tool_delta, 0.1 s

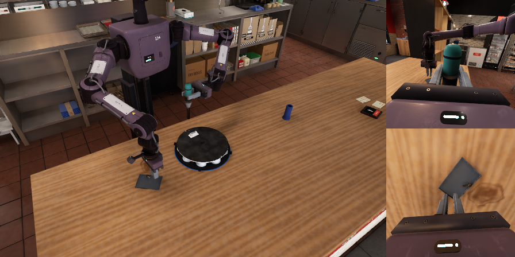R -174 861 709, 2 100 -2, -60 3 80, 13. L -29 643 1035, -76 -5 -65, -65 0 76, 36. Base. Camera 928, 0 64 77, 100 0 0

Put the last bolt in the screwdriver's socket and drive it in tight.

R501505503500500517500 L501500500500500500465
